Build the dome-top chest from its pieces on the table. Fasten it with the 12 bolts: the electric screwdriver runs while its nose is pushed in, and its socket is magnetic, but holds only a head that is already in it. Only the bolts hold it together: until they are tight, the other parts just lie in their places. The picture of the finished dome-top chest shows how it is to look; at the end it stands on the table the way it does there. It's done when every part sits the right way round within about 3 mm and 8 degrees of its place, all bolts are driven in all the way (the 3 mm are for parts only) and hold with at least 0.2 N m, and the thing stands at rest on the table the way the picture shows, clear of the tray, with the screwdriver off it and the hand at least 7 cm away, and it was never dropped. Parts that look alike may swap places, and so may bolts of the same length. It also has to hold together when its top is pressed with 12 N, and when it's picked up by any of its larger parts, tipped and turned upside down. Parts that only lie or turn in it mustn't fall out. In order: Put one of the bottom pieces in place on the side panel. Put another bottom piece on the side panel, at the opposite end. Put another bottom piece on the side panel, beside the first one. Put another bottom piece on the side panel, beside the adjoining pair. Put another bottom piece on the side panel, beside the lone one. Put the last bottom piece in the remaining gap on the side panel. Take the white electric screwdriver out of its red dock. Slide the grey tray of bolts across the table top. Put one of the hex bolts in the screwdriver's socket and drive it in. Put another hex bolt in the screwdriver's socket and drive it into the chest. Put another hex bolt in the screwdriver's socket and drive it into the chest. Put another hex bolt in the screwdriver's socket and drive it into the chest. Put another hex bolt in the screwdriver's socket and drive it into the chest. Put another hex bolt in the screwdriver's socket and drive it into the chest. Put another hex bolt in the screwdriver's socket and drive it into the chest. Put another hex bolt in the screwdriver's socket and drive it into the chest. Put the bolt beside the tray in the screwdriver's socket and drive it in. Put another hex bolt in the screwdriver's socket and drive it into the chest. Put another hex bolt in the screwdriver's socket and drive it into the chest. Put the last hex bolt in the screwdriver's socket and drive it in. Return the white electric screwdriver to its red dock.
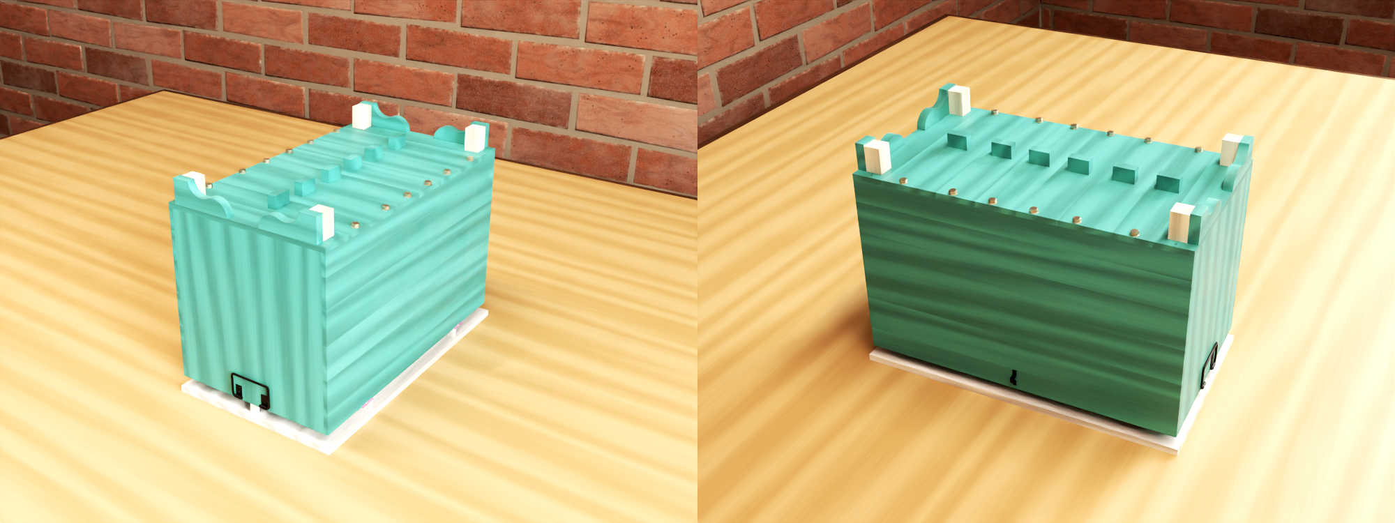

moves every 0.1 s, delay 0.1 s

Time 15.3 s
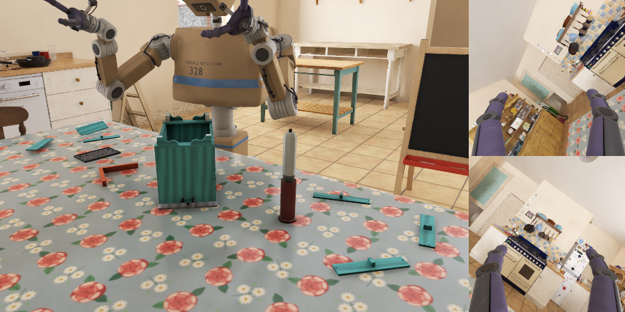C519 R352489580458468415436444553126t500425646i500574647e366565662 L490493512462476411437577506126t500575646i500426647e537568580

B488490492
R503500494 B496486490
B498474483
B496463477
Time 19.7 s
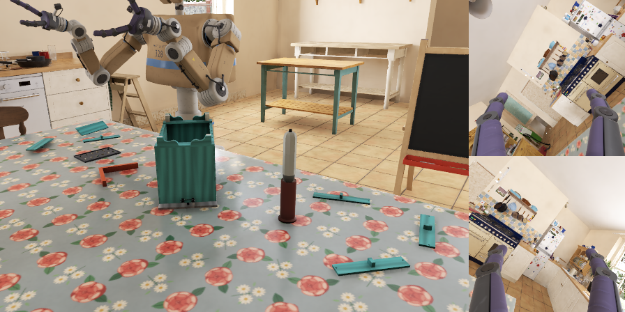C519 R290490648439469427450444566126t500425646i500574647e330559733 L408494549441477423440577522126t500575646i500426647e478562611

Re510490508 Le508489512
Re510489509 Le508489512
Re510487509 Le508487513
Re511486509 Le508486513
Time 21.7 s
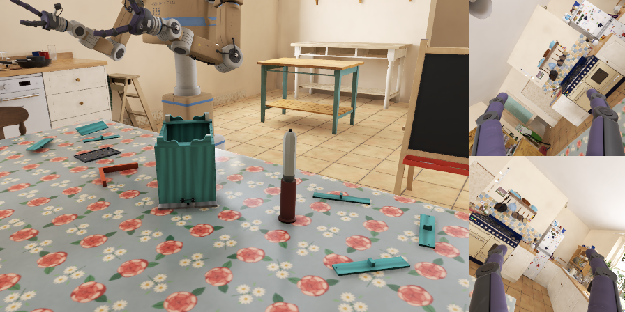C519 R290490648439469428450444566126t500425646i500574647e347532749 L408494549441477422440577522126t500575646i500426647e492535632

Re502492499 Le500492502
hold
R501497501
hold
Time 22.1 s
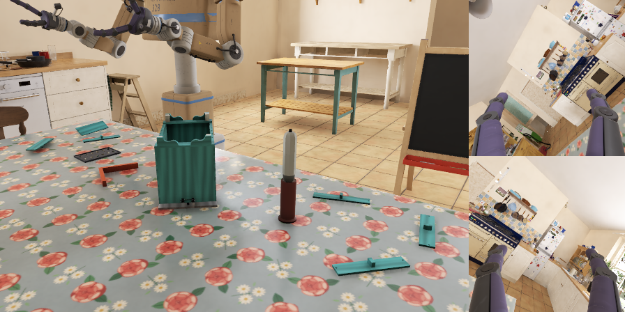C519 R290490648439469428450444566126t500425646i500574647e348529749 L408494549442477422440577522126t500575646i500426647e492532633

hold
hold
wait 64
R501500500t500505500i500494500
R499508498501500498500t500512500i500488500
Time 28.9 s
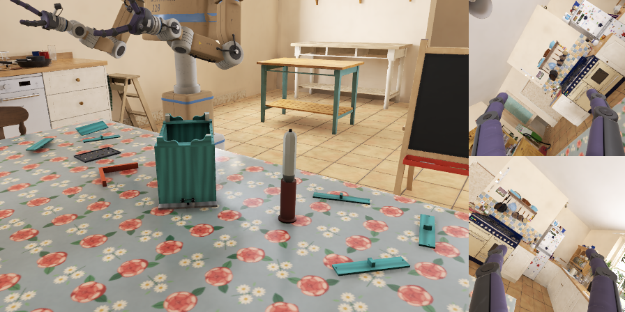C519 R290490648439469427450444566126t500426646i500574647e348529749 L408493549442477422440577522126t500575646i500426647e492532633

R497518496503499495500t500512500i500489500
R498532498505499491500t500510500i500489500
R501541502507499488500t500507500i500489500
R506548507509499486500t500505500i500489500
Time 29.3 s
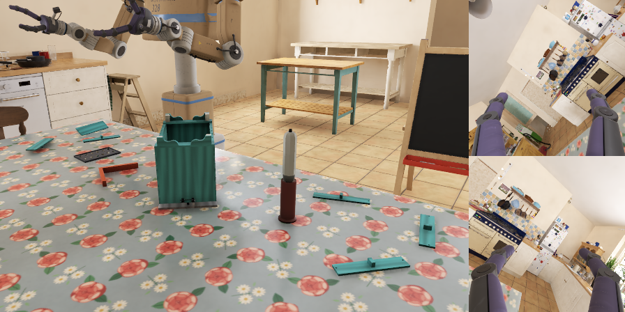C519 R289497646438475426446445564106t500439646i500561647e349530750 L408493549442477422440577522126t500575646i500426647e492532633

R510548511509500485500t500505500i500489500
R514549514510500484500t500506500i500489500
R516546515511500483500t500507500i500489500e508502517
R517546517512500482500t500508500i500489500
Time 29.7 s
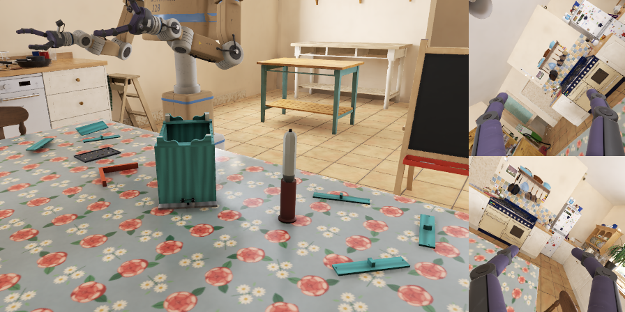C519 R293521651435502424433451556083t500447646i500546647e355532758 L408493549442477422440577522126t500575646i500426647e492532633

R517545519512501482500t500508500i500489500
R517545520513502481500t500508500i500488500
R517544519514502481500t500508500i500488500
R518543518515502480500t500508500i500489500
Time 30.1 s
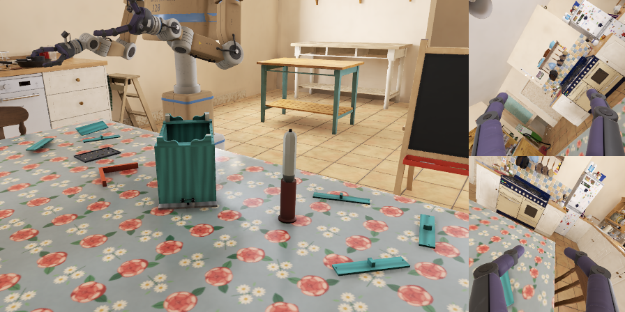C519 R299538657438528427424459550063t500455646i500535647e357533763 L408493549441477422440577522126t500575646i500426647e492531633

R519543519516503479500t500511500i500494500e499500502
R519542519517503479500t500512500i500496500
R517543519518503479500t500512500
R518544519519504478500t500507498i500487496
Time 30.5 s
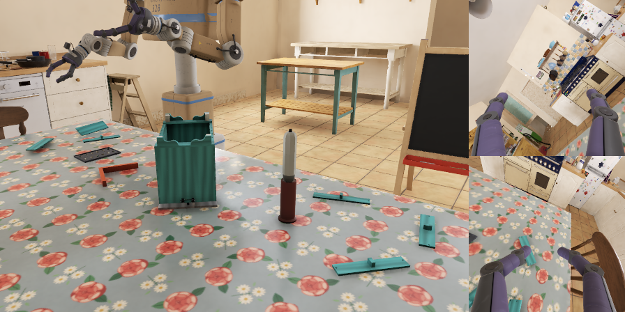C519 R307557665447558438416471545041t500467647i500525647e358533764 L408494549442477422440577522126t500575646i500426647e492532633

R518544519520504478500t500516494i500473489
R518545518521504478500t500502500i500501500
R518547518521505477500i500510503
R516547515521505478500t500494503
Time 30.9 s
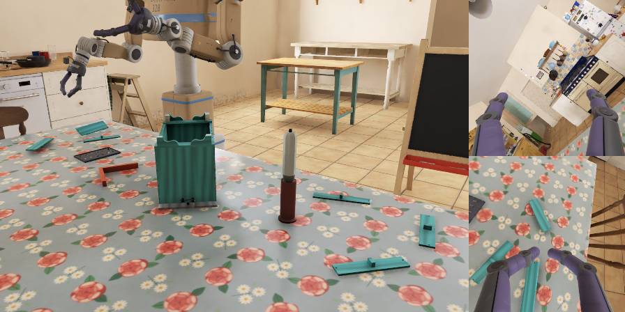C519 R313576674466586461411484544010t500482643i500508641e368537751 L408493549442477422440577522126t500575646i500426647e492532633

R514548513521505479500
R509544508519504482500
R505538506516503486500
R503529504510502491500
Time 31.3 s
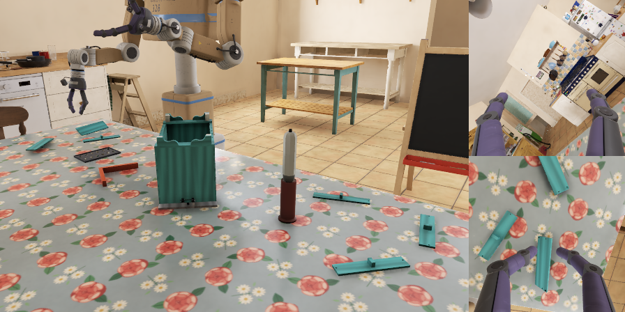C519 R320598680493599492412498547031t500476646i500524647e362533735 L408494549442477422440577522126t500575646i500426647e492532633

R502520502505501496500
R502509501
R501502501
hold
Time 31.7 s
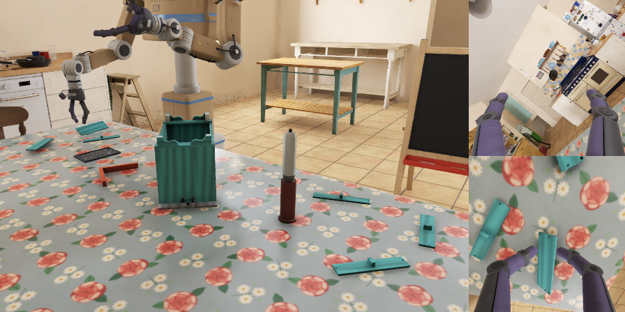C519 R320605680499600500412499548031t500476646i500524647e359532732 L408493549442477422440577522126t500575646i500426647e492532633

hold
hold
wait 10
R500503502500501500500
R499509504
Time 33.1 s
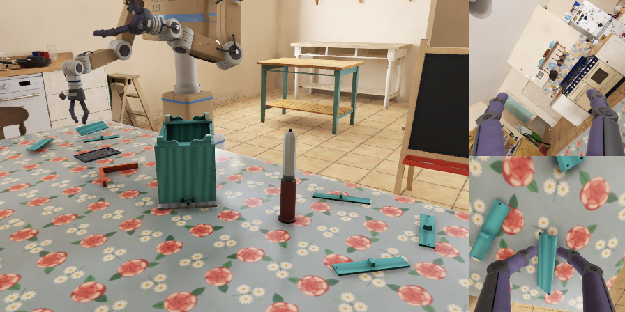C519 R320606680499600499413499549031t500476646i500524647e359532732 L408493549442477422440577522126t500575646i500426647e492532633

R498513505500501500500
R497514504
R498514503500501500500
R498513504
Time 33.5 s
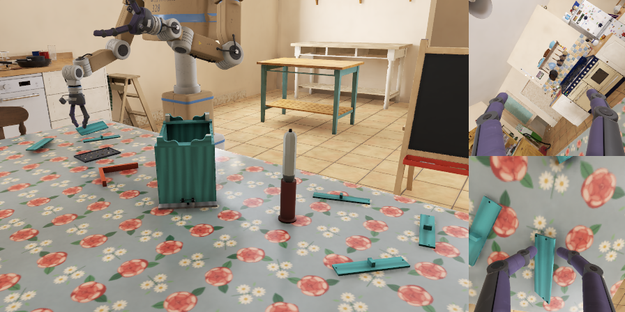C519 R319612682499600500413499550031t500476646i500524647e357530732 L408493549442477422440577522126t500575646i500426647e492532633

R499509503
hold
R500499501
Rt500503500i500498500
Rt500505500i500495500
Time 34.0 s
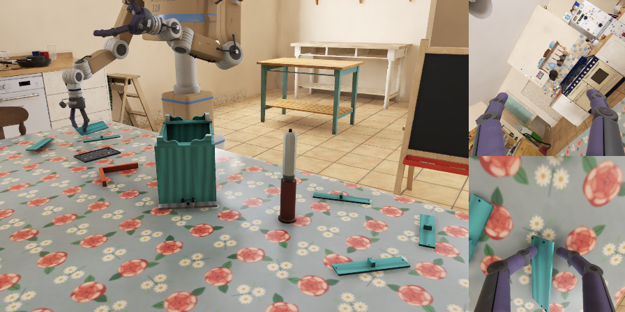C519 R318615682499600500413499550031t500476646i500524647e356530731 L408493549442477422440577522126t500575646i500426647e492532633

Rt500505500
Rt500505500i500495500
Rt500505500i500495500
Rt500505500i500495500
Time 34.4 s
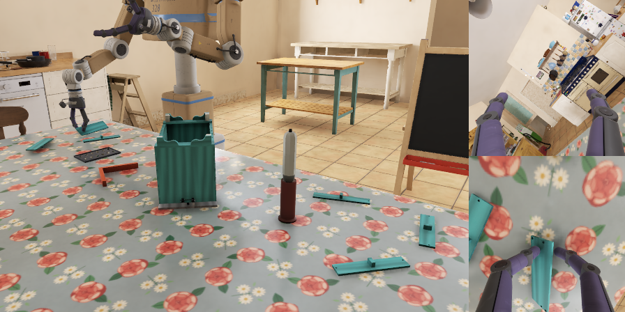C519 R318615682499600500413499550020t500482646i500519647e356530731 L408493549442477422440577522126t500575646i500426647e492532633

Rt500505500i500495500
Rt500505500i500495500
Rt500502499i500497499
Rt500509496i500486494
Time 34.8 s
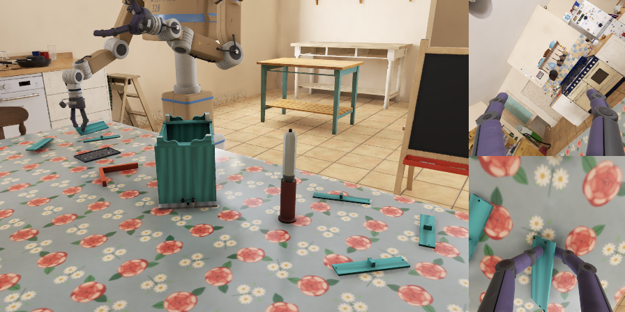C519 R318615682499600500413499550012t500486647i500515647e356530731 L408493549442477422440577522126t500575646i500426647e492532633

Rt500516492i500475487
Rt500520490i500471484
Ri500475486
Rt500518491
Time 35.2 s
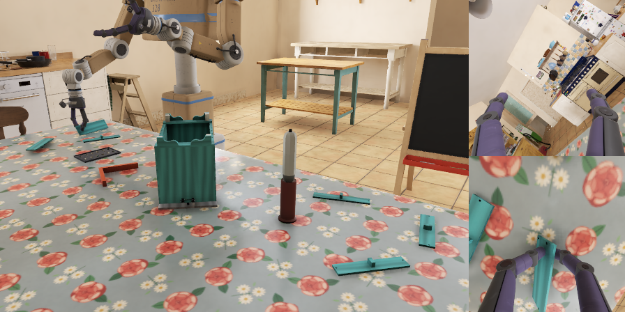C519 R319615682499600500413500550001t500491644i500508644e356530731 L408493549442477422440577522126t500575646i500426647e492532633

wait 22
Ri500477487
hold
hold
hold
hold
hold
hold
hold
hold
hold
hold
Lt500499500i500501500
R500494502 L499503502500501499500t500488500i500512500
